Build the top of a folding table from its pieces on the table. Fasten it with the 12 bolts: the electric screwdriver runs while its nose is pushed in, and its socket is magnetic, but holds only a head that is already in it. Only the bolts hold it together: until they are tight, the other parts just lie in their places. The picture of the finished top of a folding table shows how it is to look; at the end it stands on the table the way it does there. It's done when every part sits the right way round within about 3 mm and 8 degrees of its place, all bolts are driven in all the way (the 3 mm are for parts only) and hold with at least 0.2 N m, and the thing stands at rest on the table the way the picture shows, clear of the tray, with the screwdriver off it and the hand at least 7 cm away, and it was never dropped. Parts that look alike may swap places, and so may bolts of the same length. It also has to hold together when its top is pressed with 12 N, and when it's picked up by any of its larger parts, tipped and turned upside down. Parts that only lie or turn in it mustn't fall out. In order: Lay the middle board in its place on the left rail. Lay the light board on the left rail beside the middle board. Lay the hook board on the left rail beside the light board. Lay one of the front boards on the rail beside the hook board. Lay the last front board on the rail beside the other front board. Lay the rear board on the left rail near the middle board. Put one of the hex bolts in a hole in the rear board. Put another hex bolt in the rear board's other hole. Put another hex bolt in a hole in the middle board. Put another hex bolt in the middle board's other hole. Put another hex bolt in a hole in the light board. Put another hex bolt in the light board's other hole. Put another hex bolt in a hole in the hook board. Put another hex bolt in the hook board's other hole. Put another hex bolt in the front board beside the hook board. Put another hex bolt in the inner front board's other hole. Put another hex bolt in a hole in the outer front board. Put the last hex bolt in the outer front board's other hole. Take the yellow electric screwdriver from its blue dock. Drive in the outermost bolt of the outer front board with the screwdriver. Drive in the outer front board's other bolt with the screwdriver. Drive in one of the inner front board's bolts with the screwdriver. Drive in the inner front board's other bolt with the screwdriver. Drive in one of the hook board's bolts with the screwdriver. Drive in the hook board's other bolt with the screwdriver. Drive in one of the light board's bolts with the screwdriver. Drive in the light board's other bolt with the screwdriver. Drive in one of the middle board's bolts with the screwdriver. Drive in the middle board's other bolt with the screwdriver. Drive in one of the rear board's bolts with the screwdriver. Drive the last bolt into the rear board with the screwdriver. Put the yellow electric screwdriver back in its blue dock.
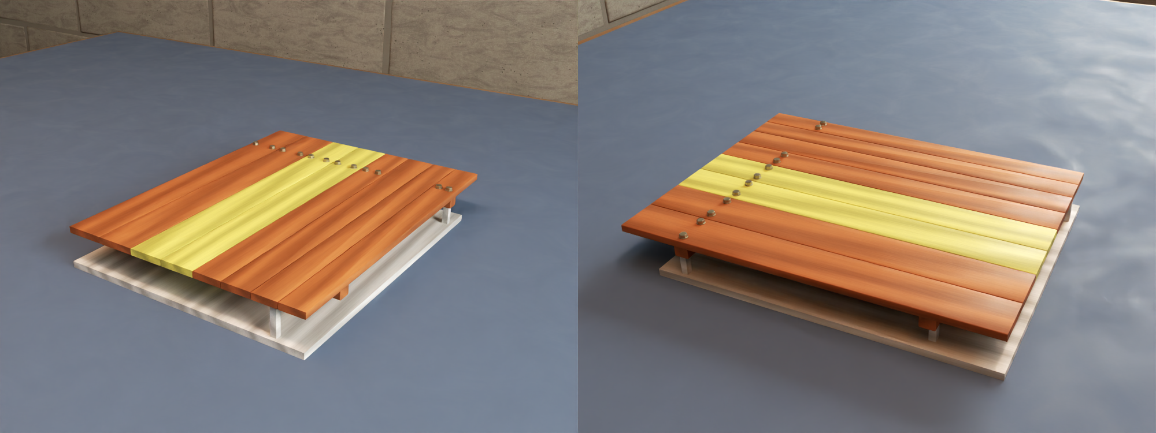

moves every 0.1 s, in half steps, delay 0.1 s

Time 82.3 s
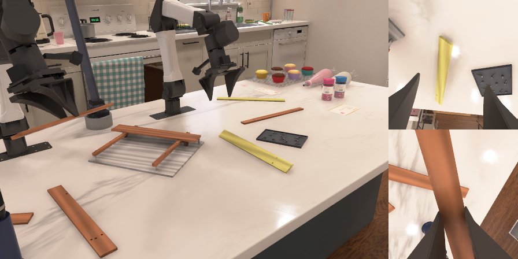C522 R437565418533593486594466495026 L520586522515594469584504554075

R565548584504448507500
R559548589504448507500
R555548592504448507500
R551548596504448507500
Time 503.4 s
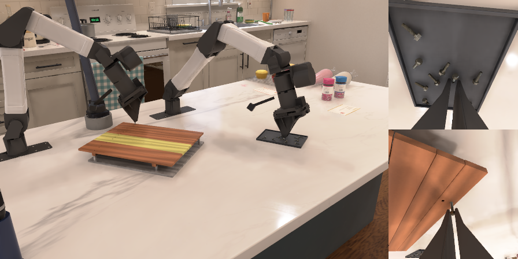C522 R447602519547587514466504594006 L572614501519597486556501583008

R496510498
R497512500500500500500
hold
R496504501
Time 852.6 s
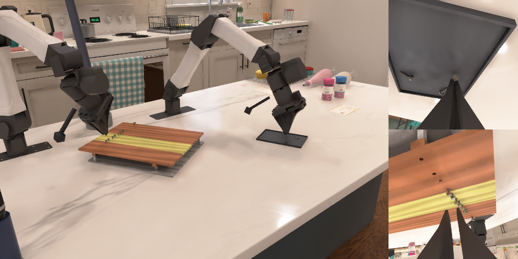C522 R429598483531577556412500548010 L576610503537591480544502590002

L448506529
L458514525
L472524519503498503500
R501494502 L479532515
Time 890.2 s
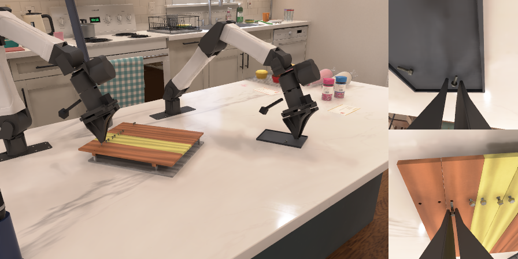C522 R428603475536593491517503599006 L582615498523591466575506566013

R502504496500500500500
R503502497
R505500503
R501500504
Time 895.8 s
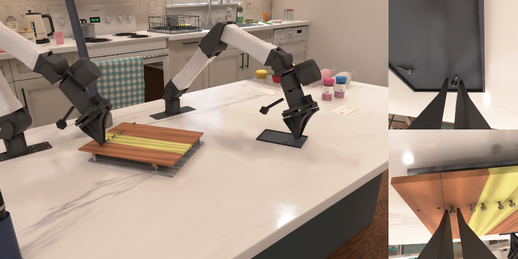C522 R428605475555583486517505598010 L582615497522591466575506566013

L500518503
L498516501
L501514502
L501512502
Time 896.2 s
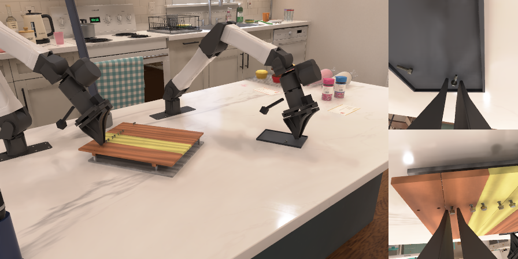C522 R428605475555583486517505598010 L582615498522592467575506566013

L501514502
L501516502
L501520504
L501524504
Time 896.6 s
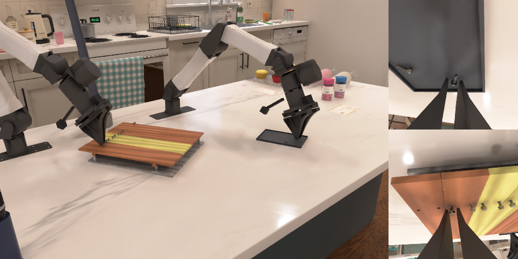C522 R428605475555583486517505598010 L582615498522592467575506566013

hold
L500524506503500503500
L500524506
hold
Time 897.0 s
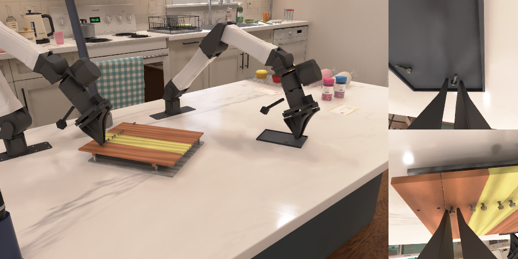C522 R428605475555583486517505598010 L582615498522592466575506566013

hold
hold
hold
hold
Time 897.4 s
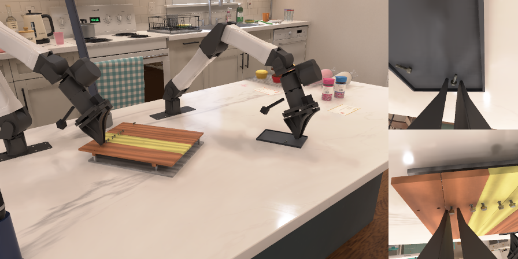C522 R428605475555583486517505598010 L583615498522592467575506566013

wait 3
L498522504
L495518504
L495516507503500503497
L497514508
L497516508503498503497
hold
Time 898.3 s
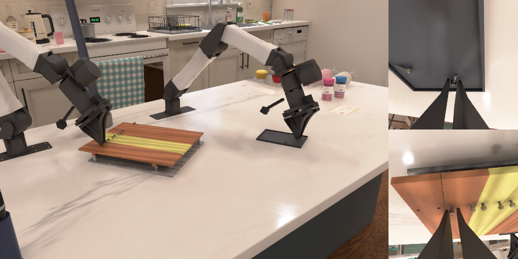C522 R428605475555583486517505598010 L582615497523591466575506566007

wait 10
L495506504503500503500
L497496500501500502500
L497486503502500499500
L494482505
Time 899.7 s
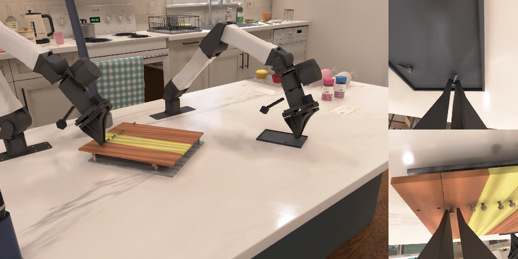C522 R428605475555583486517505598010 L582614497522592466575506566006

L485476507499500498500
L480472507497500497500
L466478516497500497500
L450488525
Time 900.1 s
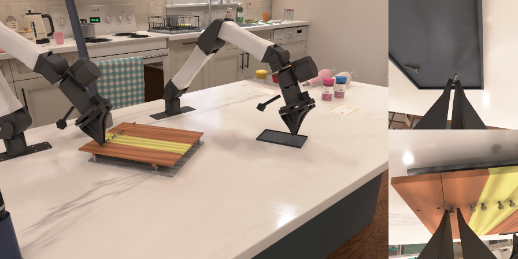C522 R428605475555583486517505598010 L579611499523591466575505566006

L438498535500500500500
L438504538
L445506534
L458510525
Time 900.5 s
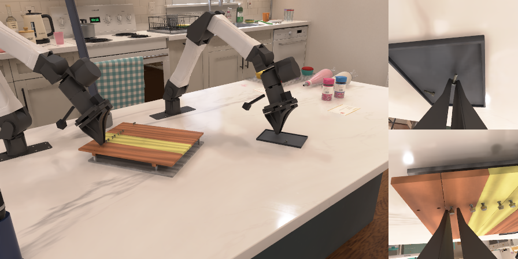C522 R428605475555583486517505598010 L568612505524591465575505565006

L471516515500500500500
L481524508501500502500
L487526506
L490520503503500503500
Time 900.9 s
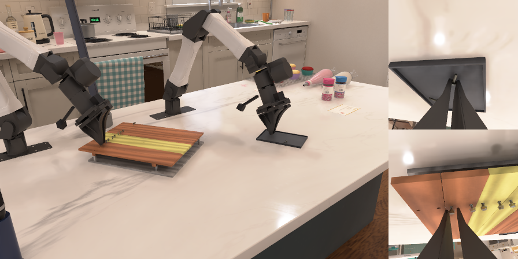C522 R428605475555583486517505598010 L563615508523591466576505565007

hold
L497512500
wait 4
L497510500
L499504498500500500500
L500500500500500500507
L499500498
hold
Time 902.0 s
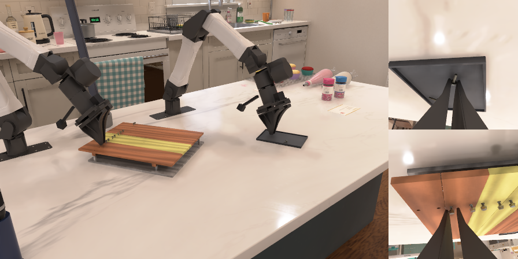C522 R428605475555583486517505598010 L563615509523591466575506565013

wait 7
L502496499499500498500
L502490499
L500490497505500503500
L499490498512500508500
L502486499522500516500
L495486504531500524500
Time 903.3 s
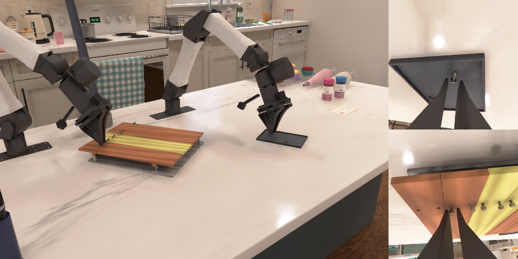C522 R428605475555583486517505598010 L563614509521593469575505566013

L491488511532500525500
L486490515530500522503
L488492513522500516500
L494492508515500508497
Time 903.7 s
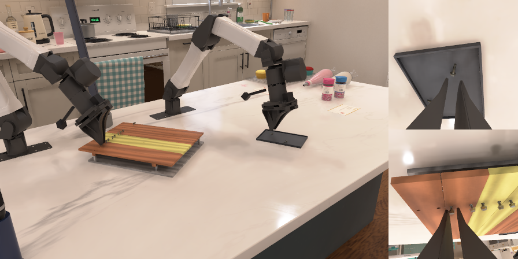C522 R428605475555583486517505598010 L561611510505599489575504566016

L497496505510500505500
L501500502505500503500
L500504500504498502500
hold
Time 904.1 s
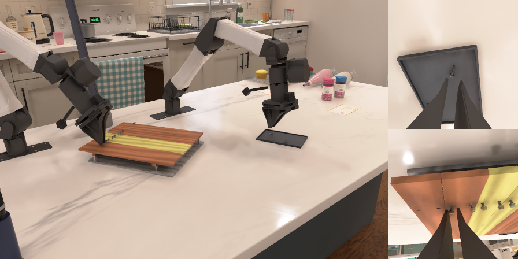C522 R428605475555583486517505598010 L561609512500600496575503566013

hold
L495508504503500503503
hold
L490514506505500503497
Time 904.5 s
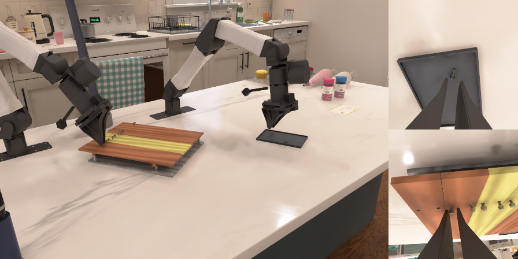C522 R428605475555583486517505598010 L562608511501600495574503567016

L491512508505500503500
hold
hold
hold
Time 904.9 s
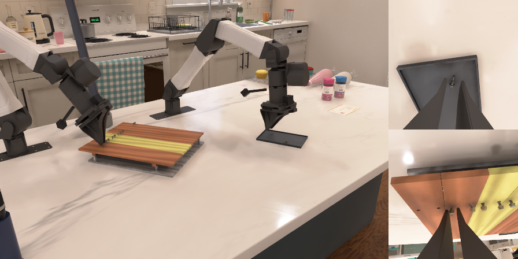C522 R428605475555583486517505598010 L561609512500600497574503567016

hold
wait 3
L498504501501500502503
hold
L499504498503502500497
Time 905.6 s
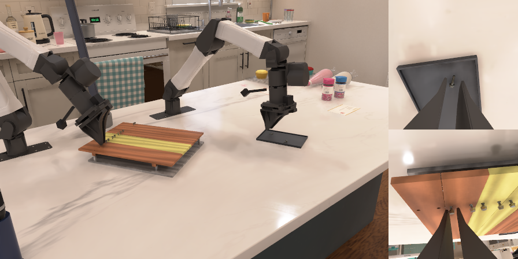C522 R428605475555583486517505598010 L561609512499600497574503567016

L499504498
L500504500500500500500
hold
hold
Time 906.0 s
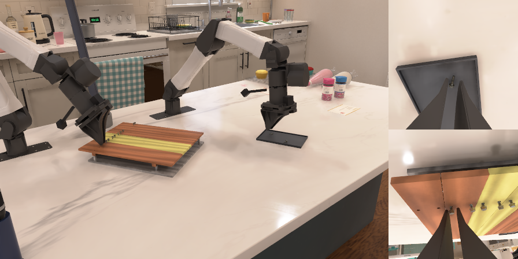C522 R428605475555583486517505598010 L561610512500600497574502567013

hold
L498502501501500502503
hold
L497502497500502500497
hold
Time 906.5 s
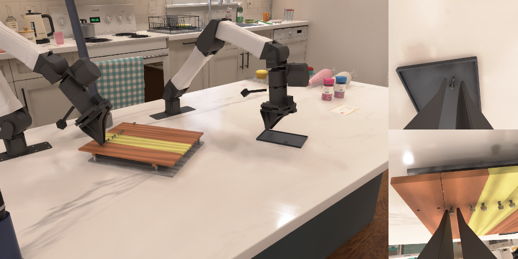C522 R428605475555583486517505598010 L560610512499600497574503567015

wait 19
L500502500
L503502503
L501506502497500500500
L502512499
L501516502
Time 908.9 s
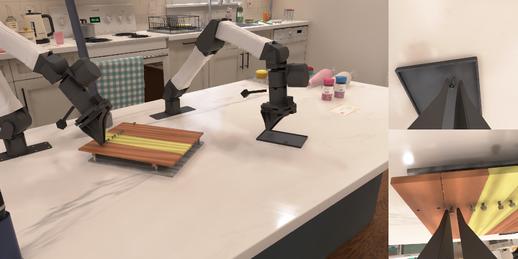C522 R428605475555583486517505598010 L561611512499600496574503567012

L503516500
L501518502
L501516502500502503500
hold
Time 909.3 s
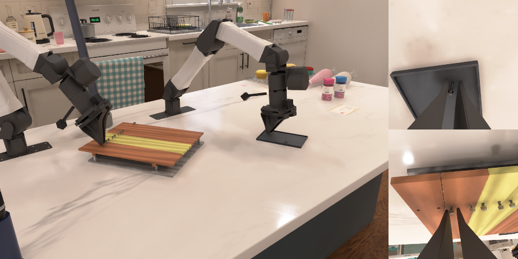C522 R428605475555583486517505598010 L561613512500600496574503567012

hold
hold
L498510501501500502500
hold
hold
L500510503
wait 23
L498508501
L498508501501500502497
L500508503
L500508503501500502497
